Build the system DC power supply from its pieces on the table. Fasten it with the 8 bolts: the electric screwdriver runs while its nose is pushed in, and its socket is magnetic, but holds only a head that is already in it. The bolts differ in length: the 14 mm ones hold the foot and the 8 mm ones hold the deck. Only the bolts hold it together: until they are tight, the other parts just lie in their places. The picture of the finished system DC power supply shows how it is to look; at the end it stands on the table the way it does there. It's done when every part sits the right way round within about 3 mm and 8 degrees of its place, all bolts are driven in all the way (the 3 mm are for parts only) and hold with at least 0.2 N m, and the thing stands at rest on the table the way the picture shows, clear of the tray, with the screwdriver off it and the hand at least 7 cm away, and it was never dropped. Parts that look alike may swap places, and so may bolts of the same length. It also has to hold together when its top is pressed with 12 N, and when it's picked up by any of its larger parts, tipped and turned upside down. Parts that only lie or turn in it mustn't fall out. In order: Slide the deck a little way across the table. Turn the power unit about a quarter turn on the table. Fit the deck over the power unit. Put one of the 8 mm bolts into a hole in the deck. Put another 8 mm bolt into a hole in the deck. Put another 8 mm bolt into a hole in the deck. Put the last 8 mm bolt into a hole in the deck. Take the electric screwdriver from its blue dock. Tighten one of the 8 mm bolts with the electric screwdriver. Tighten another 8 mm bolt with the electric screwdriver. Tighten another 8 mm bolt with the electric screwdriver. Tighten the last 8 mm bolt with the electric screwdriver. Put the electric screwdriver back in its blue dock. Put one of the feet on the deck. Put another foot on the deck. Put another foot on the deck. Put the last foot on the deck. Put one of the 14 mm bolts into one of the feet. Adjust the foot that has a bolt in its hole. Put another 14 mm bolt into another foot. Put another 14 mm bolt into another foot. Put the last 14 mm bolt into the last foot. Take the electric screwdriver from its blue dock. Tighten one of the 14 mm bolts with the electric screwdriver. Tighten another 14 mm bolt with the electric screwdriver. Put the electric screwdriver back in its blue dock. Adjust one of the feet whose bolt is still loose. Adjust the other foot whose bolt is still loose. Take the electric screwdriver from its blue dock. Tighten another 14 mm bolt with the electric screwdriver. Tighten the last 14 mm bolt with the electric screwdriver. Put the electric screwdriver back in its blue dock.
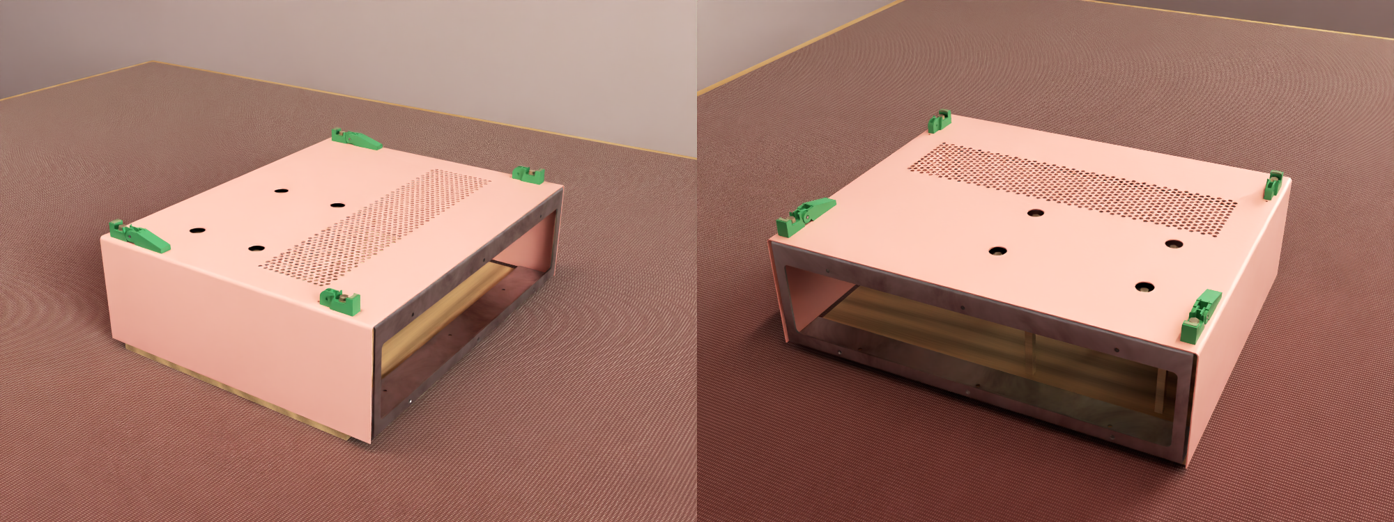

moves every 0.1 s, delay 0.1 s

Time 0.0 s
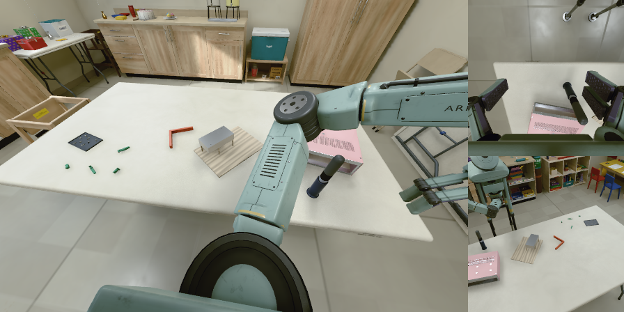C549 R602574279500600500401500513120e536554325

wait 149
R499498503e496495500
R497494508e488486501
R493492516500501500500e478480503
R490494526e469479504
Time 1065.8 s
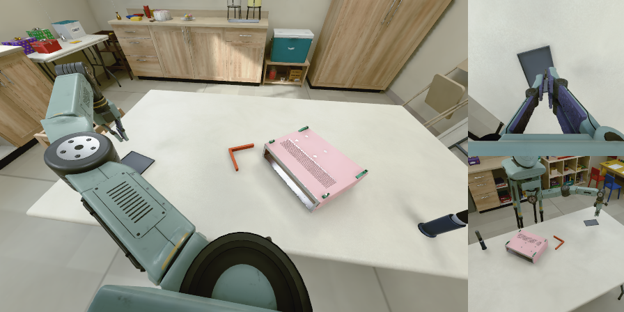C549 R382609373500600500567500574006e428559296

R564501545500535500500e518495521
R585503550500543500500
R599506546500547500500e521491521
R603509536500547500500
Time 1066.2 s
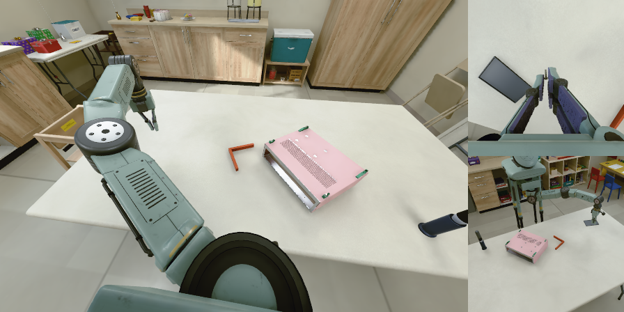C549 R417610394500600499598500520006e437556306

R604511524500547500500e518490514
R606514513501548499500e518489512
R600515501500545499500e516489509
R592516491500541499500e515490509
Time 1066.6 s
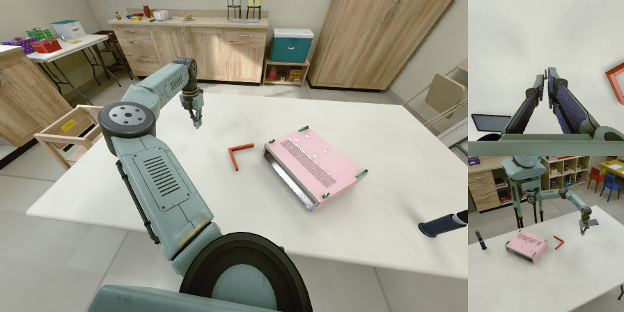C549 R463616400499600499587501451006e445551312

R586516483500540499500e514489507
R576517477500536499500e513491506
R562514476500530499500e511491504
R550512476500525499500
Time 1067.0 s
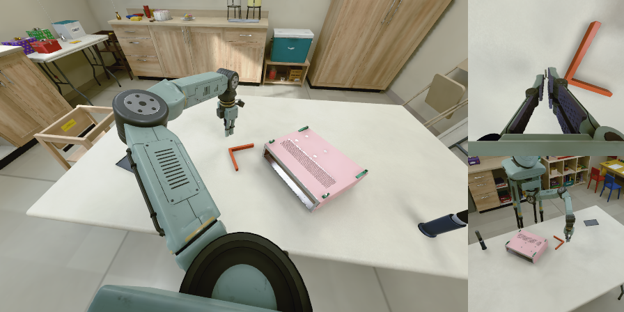C549 R497623391499600500548501412006e451547315

R537510479499519499500e507495502
R523507486499513499500
R512503492500507499500
hold
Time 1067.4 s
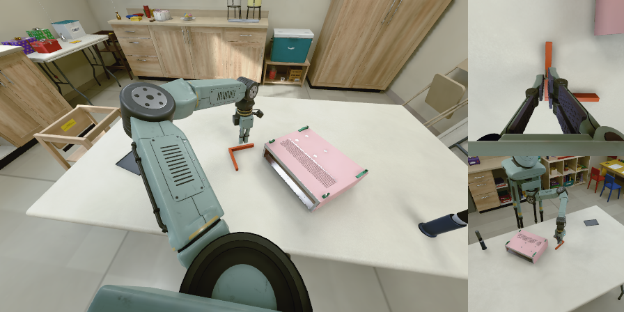C549 R509626385500600500528500404006e454545316

hold
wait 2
R500500500
hold
hold
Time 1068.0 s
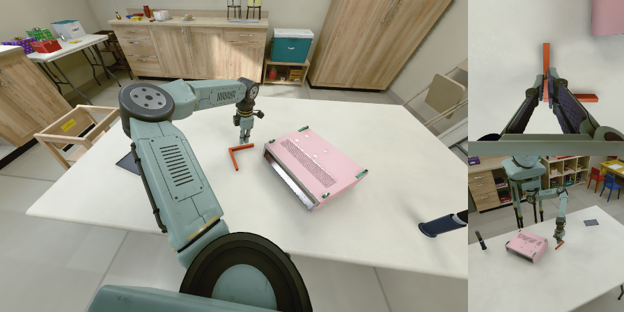C549 R509626385500600500528500404006e453545316

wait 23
R500503500500501500500
R501507499500502500500
R502511498500503500500
R502513498500503500500
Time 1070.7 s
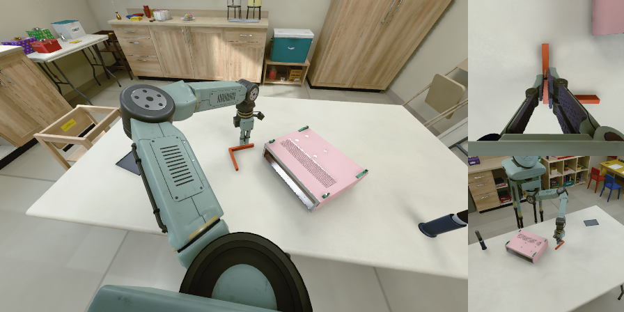C549 R509629384500600500526500403006e453547316

R501511499
R500508500
R500505500
R500502500500500500508
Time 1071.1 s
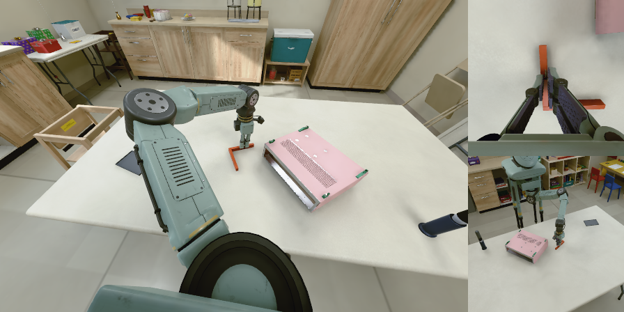C549 R509632384500600500524500403006e453548317

hold
hold
hold
hold
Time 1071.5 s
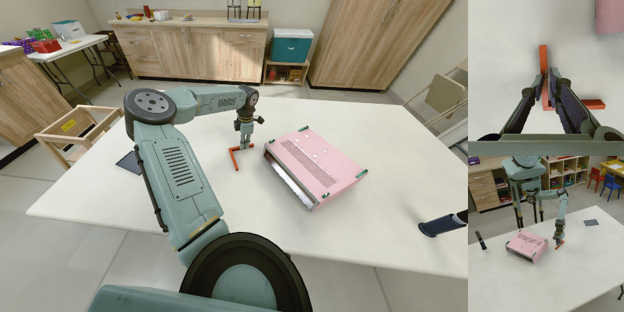C549 R509632384500600500524500403013e453548317

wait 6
R500501500
R500497500501500498500
R500492500502500494500
R500492500503499486500
R500496500505499478500
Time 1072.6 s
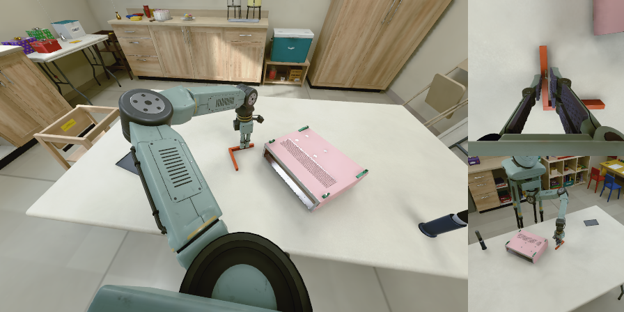C549 R510630384507600502524500403014e448549313

R499498500507499473500
R498499499508498471500
R497500499508498470500
R497501499508499469500
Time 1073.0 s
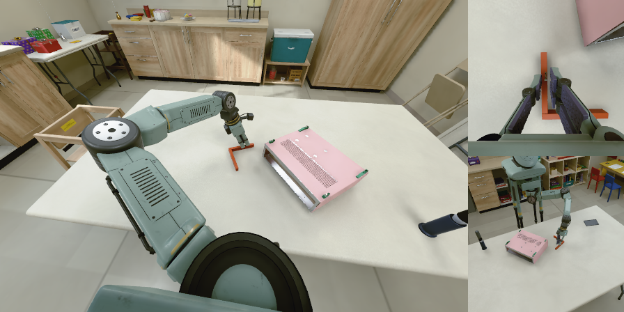C549 R509629384545588513527500404014e429566299

R496502499508499469500
R495503499509499469500
R494504499509500470500
R494505498508500471500
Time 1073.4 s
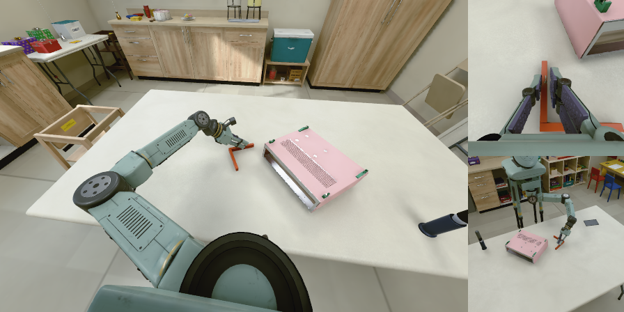C549 R507630383579556523528500404014e422598284

R495504498507500477500
R496503499505500483500
R499501499503500491500
R500501500501500497500
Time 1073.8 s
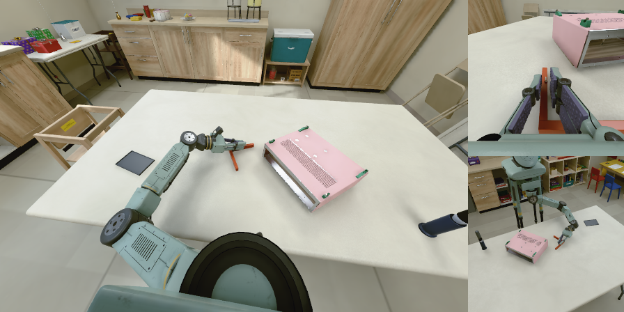C549 R505632383592527527529500404014e427617278

hold
hold
hold
hold
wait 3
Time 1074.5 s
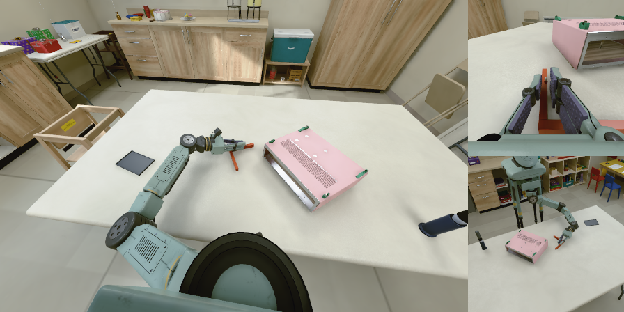C549 R505632383593526527528500404014e427617278

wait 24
R501500500
R503502501
R505504501
R505504501
R503502501
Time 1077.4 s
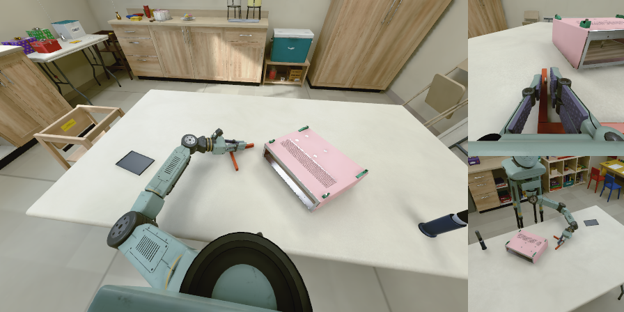C549 R507633383593526527528500404014e428617278

hold
hold
R500500500500500500497
hold
hold
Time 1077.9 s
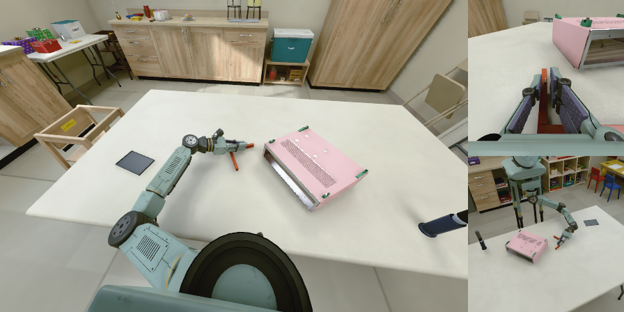C549 R507633383593526527528500404011e428618279

R500501500
hold
R500502500
R499501500500500500503
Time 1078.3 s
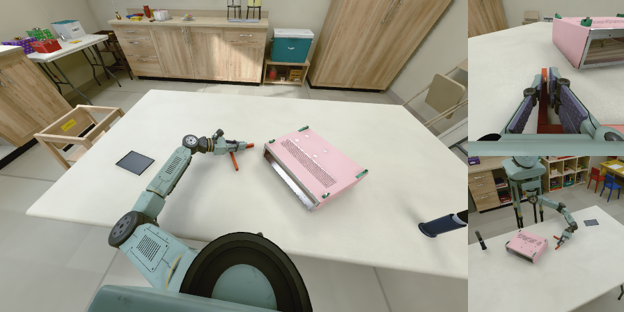C549 R507633383593526527528500404011e428618279

R499502500500500500503
R500502500500500500496
hold
hold
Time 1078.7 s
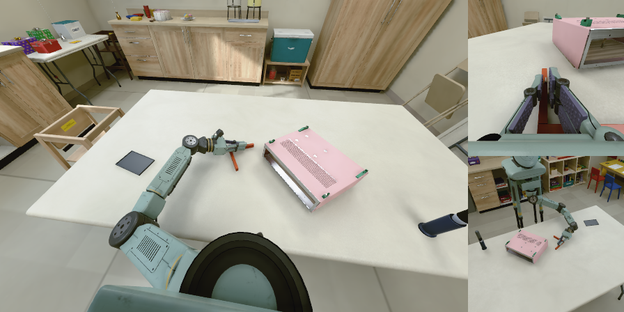C549 R507633383593525527528500404008e428618278

hold
R500501500499500500492
hold
hold
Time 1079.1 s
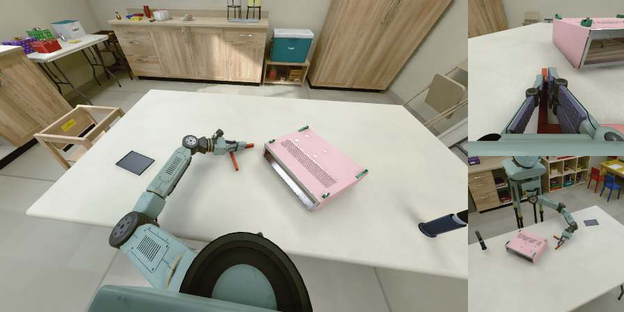C549 R507633383593525527528500404006e428618278

hold
hold
hold
hold
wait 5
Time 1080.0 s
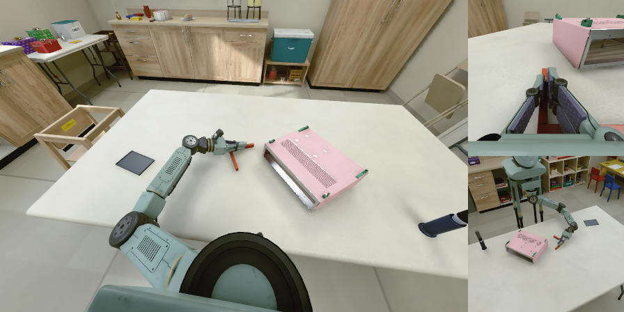C549 R507633383593525528529500404005e428618278

hold
hold
hold
hold
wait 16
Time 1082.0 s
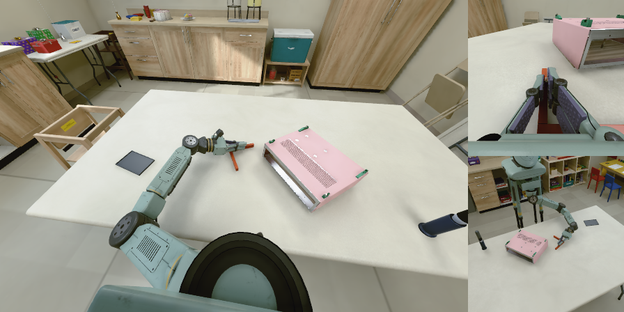C549 R507633383593525527528500404005e428618279

hold
hold
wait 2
R501496499500500501500
R502489498500500502500e494487501
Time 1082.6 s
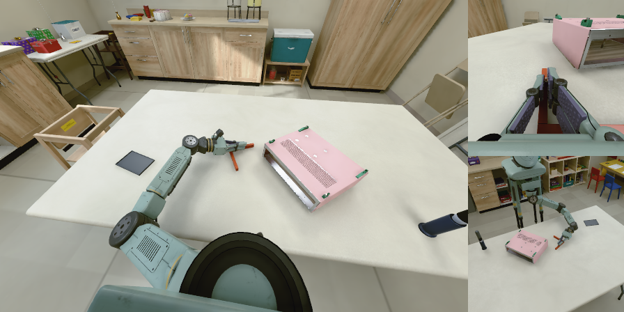C549 R507633383593526527528500404005e428618278

R506478496499500504500
R510470494498499507500
R514465493497498509500
R515460493496498510500
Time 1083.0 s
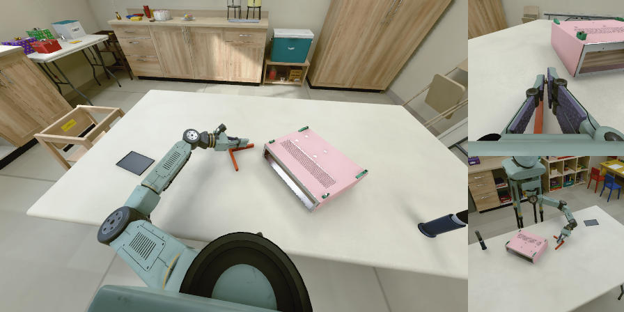C549 R510623381590534528530500404005e422604280

R517456491496499511500
R518455490496499511500
R518457491496499511500
R518456492497499511500
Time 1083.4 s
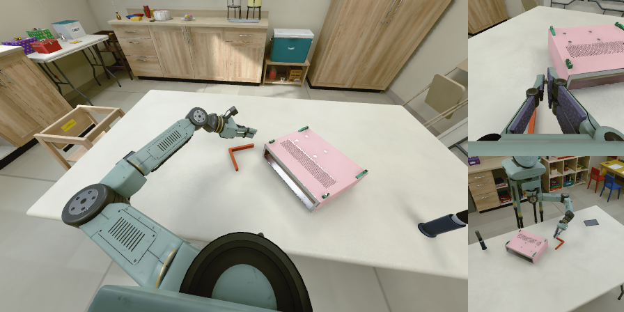C549 R518604377582550527532499405005e420577285

R520457491497498512500
R524460489496498512500
R530467486495498512500e523436510
R536476482495499512500e527446512
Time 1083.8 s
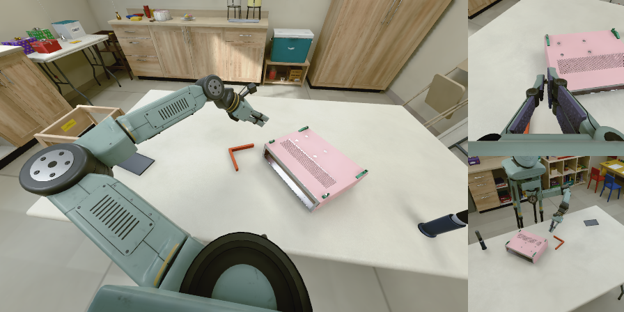C549 R528586373570566526535500406005e427549290

R540487479496499512500e526469518
R542496478496498512500e526487525
R542500478495498511500e528496531
R542501478495498511500e532500534
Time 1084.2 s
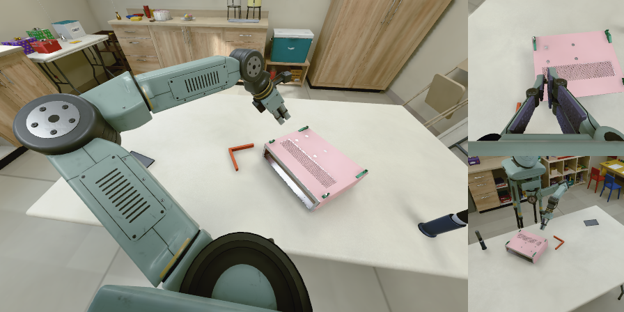C549 R546581363556580522537500407005e439539300

R543500478496498511500e538502537
R542500479496498511500e542505537
R543500478495498511500e549508538
R544501477495499511500e555511536
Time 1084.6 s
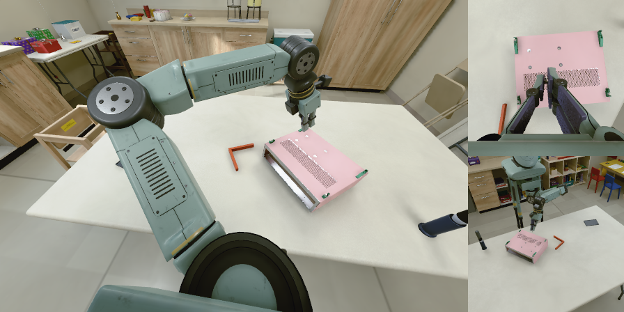C549 R564581354541589518540500408005e458542317

R544500476495499511500e558506529
R542501477495498510500e559500521
R542501477495498511500e562500517
R541504480496498511500
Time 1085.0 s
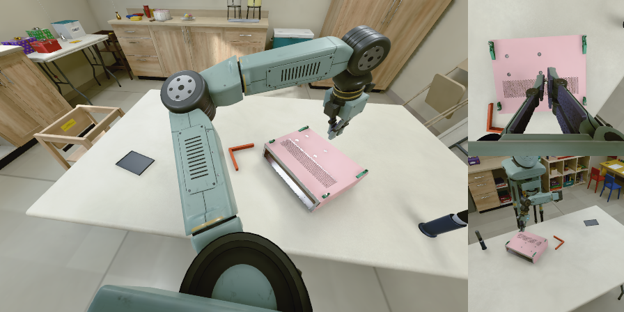C549 R584581344525596511542499409005e484543327

R542509480495498511500
R540514481495498512500
R534524484495498512500
R527533486495498511500
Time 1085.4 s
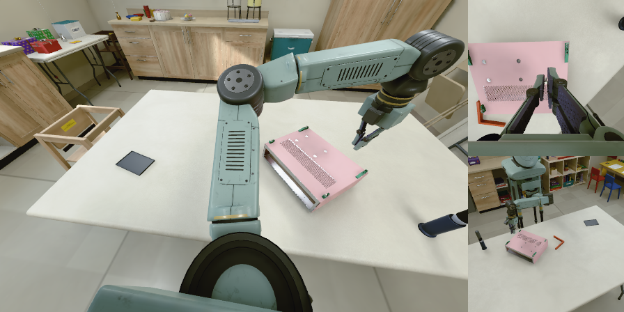C549 R602586335506600503545500411005e512542328

R520536489495499509500
R514532492496499507500
R509525495497499505500
R506517497498500503500
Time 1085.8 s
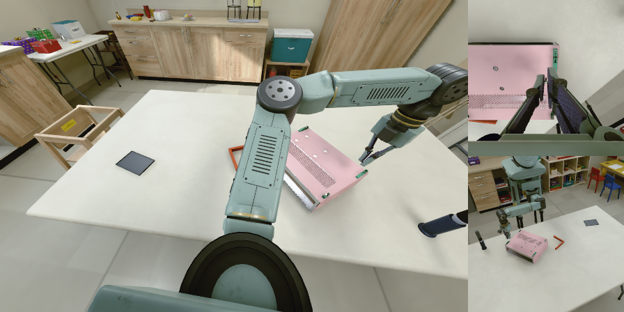C549 R610601331493600496547500412005e525549327

R503508498499500502500e506500498
hold
hold
hold
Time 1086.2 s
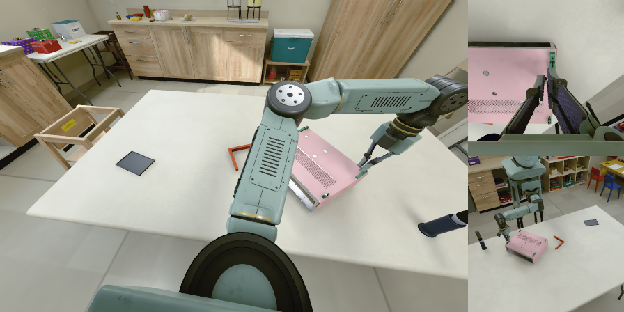C549 R611604330490599495547500412005e527549327

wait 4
R500501500
hold
hold
hold
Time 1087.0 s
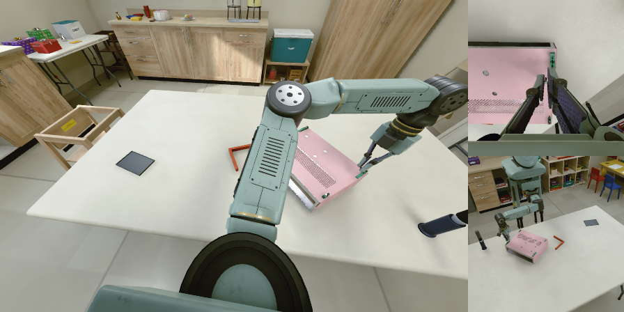C549 R611605330490599495547500412005e527549327

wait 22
R504500500
R511501501
R517503502
R519504502
